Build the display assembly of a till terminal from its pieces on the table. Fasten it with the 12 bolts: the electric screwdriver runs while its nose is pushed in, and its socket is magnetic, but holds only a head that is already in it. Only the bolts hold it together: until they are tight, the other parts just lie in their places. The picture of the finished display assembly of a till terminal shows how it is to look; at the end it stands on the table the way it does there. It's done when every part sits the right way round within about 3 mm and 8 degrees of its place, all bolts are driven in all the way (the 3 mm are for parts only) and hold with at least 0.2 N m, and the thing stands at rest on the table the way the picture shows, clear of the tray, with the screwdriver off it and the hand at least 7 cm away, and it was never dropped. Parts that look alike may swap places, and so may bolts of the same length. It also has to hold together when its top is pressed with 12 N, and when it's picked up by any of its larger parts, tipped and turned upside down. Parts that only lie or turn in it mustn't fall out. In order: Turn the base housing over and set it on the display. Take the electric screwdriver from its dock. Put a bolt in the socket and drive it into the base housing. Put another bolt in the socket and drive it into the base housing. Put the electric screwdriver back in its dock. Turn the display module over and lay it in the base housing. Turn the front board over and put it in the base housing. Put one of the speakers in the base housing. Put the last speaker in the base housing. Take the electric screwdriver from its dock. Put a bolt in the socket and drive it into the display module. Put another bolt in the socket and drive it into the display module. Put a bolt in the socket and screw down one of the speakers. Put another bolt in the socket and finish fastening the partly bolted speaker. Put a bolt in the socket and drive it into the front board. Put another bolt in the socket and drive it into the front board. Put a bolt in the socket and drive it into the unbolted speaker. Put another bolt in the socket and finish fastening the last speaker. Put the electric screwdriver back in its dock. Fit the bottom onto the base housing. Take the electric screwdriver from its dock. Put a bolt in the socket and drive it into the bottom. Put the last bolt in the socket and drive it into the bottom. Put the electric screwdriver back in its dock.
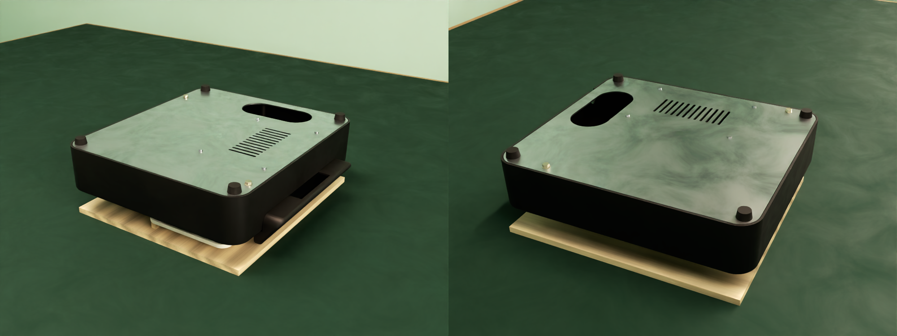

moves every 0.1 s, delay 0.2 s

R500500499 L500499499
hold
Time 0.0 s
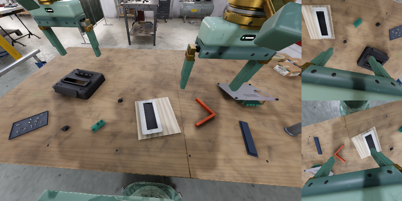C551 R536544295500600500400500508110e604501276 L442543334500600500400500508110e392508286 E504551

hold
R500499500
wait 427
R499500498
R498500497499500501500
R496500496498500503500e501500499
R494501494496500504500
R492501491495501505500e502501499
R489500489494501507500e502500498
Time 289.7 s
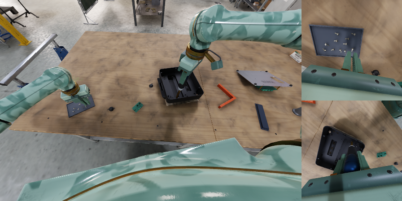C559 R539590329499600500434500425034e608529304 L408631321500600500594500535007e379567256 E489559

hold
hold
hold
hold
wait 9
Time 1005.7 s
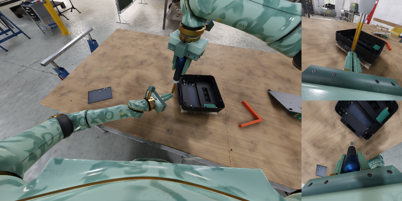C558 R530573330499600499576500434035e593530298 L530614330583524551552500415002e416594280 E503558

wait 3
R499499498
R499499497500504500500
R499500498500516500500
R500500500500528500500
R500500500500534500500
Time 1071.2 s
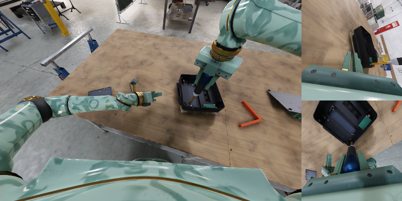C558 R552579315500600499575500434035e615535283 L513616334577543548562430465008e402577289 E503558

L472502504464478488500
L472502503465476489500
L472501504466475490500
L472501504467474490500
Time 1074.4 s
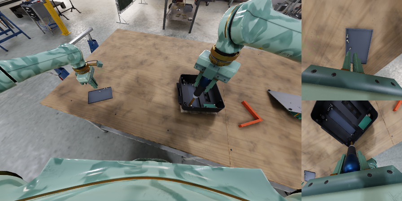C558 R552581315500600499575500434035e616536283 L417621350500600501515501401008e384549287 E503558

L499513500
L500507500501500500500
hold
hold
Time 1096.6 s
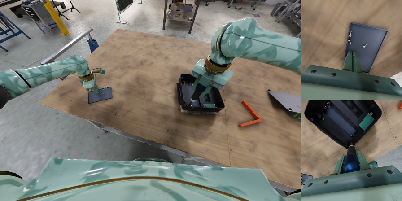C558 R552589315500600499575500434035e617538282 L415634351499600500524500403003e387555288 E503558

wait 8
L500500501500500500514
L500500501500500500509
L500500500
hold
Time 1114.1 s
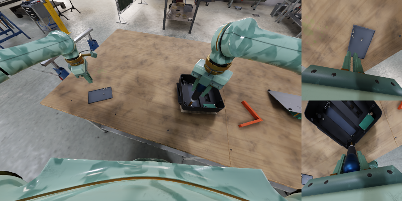C558 R552589315500600500575500434035e617539282 L414607351500600500529500404008e383544287 E503558

L503463487e498458492
L502476491e500473494
L501487496
L501494498
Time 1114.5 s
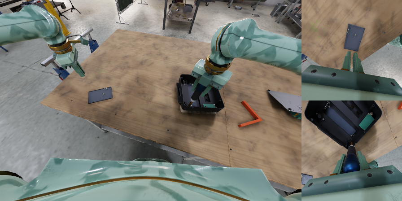C558 R552589315500600500575500434035e617539283 L415589345500600501529501404008e380525283 E503558

hold
hold
hold
hold
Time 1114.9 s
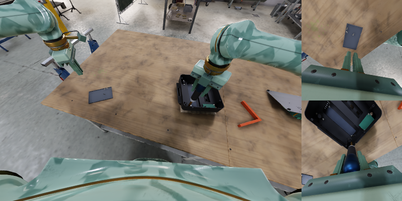C558 R552590315500600500575500434035e616539283 L416587344500600500529500404008e380522282 E503558

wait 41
L500500500500501500500
L501501500500504500500
L502502501500510500500
L503505501500519500500
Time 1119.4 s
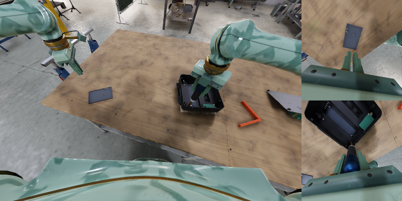C558 R552590315500600500575500434035e616539282 L416587344500600500529500404008e380522282 E503558

L503508501500528500500
L504511500500535500500
L505512500500540500500
L506512501500542500500e501507503
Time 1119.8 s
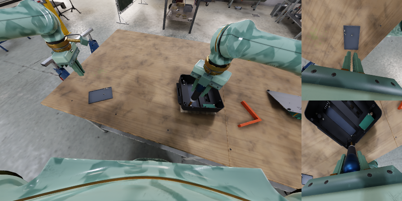C558 R552590315500600500575500434035e616539282 L417589344500600500503500400008e380524283 E503558

L505512501501542500500
L505512501500542500500
L505511500500542500500
L505512501500542500500
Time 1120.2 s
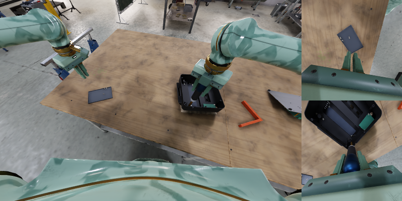C558 R552589315500600499575500434035e617538282 L419593344500600500445500416008e381527284 E503558

L505513501500542500500
R500504500 L505513502500542500500
L505513501500542500500
L505513500500542500500
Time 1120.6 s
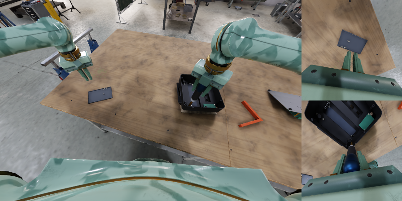C558 R552589315500600500575500434035e617538282 L421599344500600500407500464008e381532285 E503558

R500505499 L505512500500543500500
L505512500500543500500
L505512500500542500500e502507502
L505512501500542500500
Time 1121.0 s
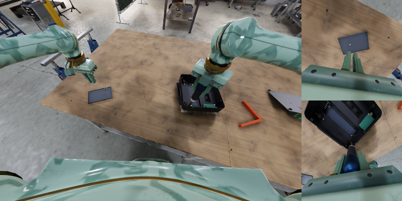C558 R552589315500600499575500434035e616538282 L423604344500600500403500526008e382537286 E503558

L506512502500542500500
L505512501500542500500
L504512501500542500500
L505513501500542500500
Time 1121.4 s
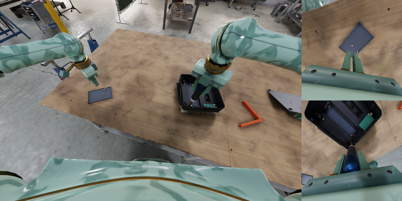C558 R552589315500600499575500434035e616538282 L425609345500600500437500577008e383541288 E503558

L506515501501540500500
L505519500501533499500
L503522499500525499500
L501525499500516500500
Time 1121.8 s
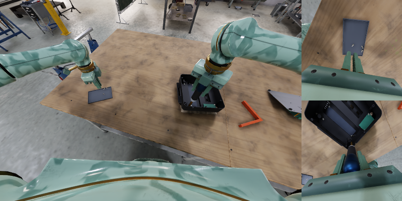C558 R552589315500600499575500434035e616538282 L427615345500600500493500600008e385546288 E503558

L501525500500508500500
L500519500
L499511500
L500504500
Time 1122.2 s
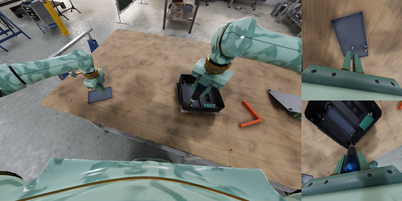C558 R552589315500600499575500434035e616538282 L428625345501600499519500598008e387552289 E503558

hold
hold
hold
hold
hold
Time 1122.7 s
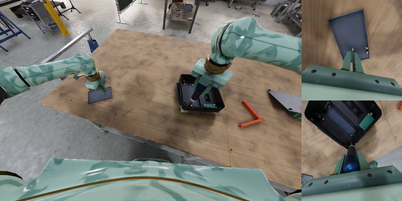C558 R552589315500600500575500434035e616538282 L428628345501600500519500598008e387553289 E503558

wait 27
L500502501
L500505501
L500506500
L500505500
L501505500
L501506501
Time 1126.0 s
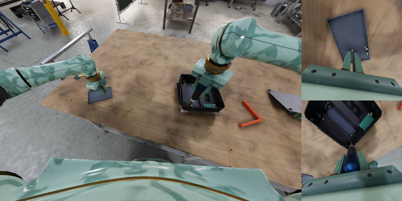C558 R552589315500600499575500434035e616538282 L428630345501600500519500598008e387554289 E503558

L501506501
L500505500
L500505500
hold
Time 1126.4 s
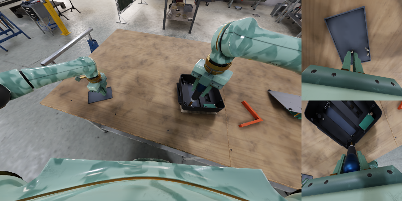C558 R552589315500600499575500434035e616538282 L428632345501600500519500598008e388555289 E503558

L500501500
hold
hold
hold
hold
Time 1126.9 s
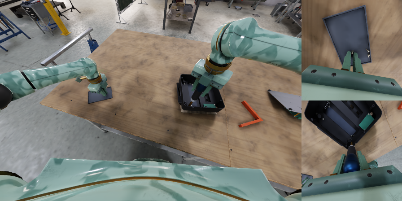C558 R552589315500600500575500434035e616538282 L428634345501600500519500598008e388556289 E503558

hold
hold
L500500500500500500497
hold
L500500500500500500504
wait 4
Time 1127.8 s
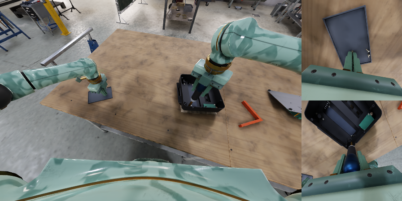C558 R552589315500600500575500434035e616538282 L428634345501600500519500598002e388556289 E503558

hold
hold
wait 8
L501500500500500500495
hold
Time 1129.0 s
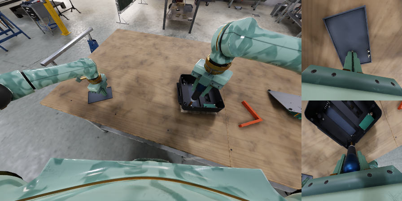C558 R552589315500600500575500434035e616538282 L428634345501600500519500598003e388556289 E503558

L500500500
hold
hold
hold
hold
